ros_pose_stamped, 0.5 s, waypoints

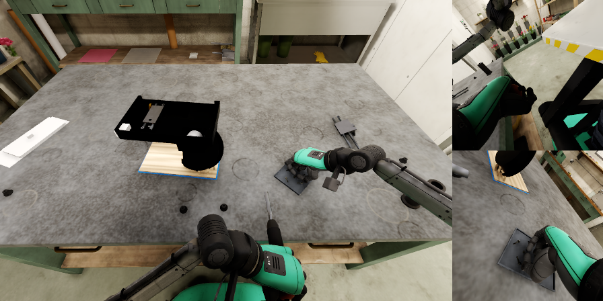R 469 -235 4, 3 3 -100, 75 66 5, 0, tips 18 37 106, 18 57 108, 6 43 74, -10 40 66, -22 39 59. L 156 -119 48, -23 -17 -96, 6 98 -19, 0, tips 36 -65 102, 20 -36 71, 5 -35 71, -9 -31 65, -22 -31 61. Base. Camera 136 -1 533, 64 -1 -77, -1 -100 0
right_pose: {position: {x: 0.4686, y: -0.2347, z: 0.0036}, orientation: {x: 0.410, y: 0.912, z: 0.022, w: 0.008}}
right_gripper: {position: 0.0000}
right_thumb: {thumb_x: 0.0176, thumb_y: 0.0370, thumb_z: 0.1063}
right_index: {index_x: 0.0184, index_y: 0.0569, index_z: 0.1080}
right_middle: {middle_x: 0.0064, middle_y: 0.0434, middle_z: 0.0743}
right_ring: {ring_x: -0.0098, ring_y: 0.0398, ring_z: 0.0659}
right_little: {little_x: -0.0215, little_y: 0.0391, little_z: 0.0592}
left_pose: {position: {x: 0.1561, y: -0.1190, z: 0.0475}, orientation: {x: -0.040, y: -0.988, z: 0.093, w: 0.114}}
left_gripper: {position: 0.0000}
left_thumb: {thumb_x: 0.0365, thumb_y: -0.0645, thumb_z: 0.1022}
left_index: {index_x: 0.0196, index_y: -0.0356, index_z: 0.0715}
left_middle: {middle_x: 0.0055, middle_y: -0.0350, middle_z: 0.0705}
left_ring: {ring_x: -0.0092, ring_y: -0.0309, ring_z: 0.0653}
left_little: {little_x: -0.0218, little_y: -0.0309, little_z: 0.0609}
base: {forward: 0.0000, left: 0.0000, turn_left: 0.000}

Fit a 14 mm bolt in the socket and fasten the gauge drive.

right_pose: {position: {x: 0.4692, y: -0.2344, z: -0.0007}, orientation: {x: 0.410, y: 0.912, z: 0.023, w: 0.009}}
right_gripper: {position: 0.0006}
right_thumb: {thumb_x: 0.0170, thumb_y: 0.0374, thumb_z: 0.1057}
right_index: {index_x: 0.0184, index_y: 0.0571, index_z: 0.1074}
right_middle: {middle_x: 0.0063, middle_y: 0.0435, middle_z: 0.0746}
right_ring: {ring_x: -0.0099, ring_y: 0.0400, ring_z: 0.0659}
right_little: {little_x: -0.0212, little_y: 0.0392, little_z: 0.0593}
left_pose: {position: {x: 0.1563, y: -0.1189, z: 0.0484}, orientation: {x: -0.041, y: -0.989, z: 0.092, w: 0.111}}
left_thumb: {thumb_x: 0.0342, thumb_y: -0.0735, thumb_z: 0.0964}
left_index: {index_x: 0.0209, index_y: -0.0426, index_z: 0.0545}
left_middle: {middle_x: 0.0065, middle_y: -0.0439, middle_z: 0.0535}
left_ring: {ring_x: -0.0089, ring_y: -0.0408, ring_z: 0.0533}
left_little: {little_x: -0.0217, little_y: -0.0409, little_z: 0.0489}
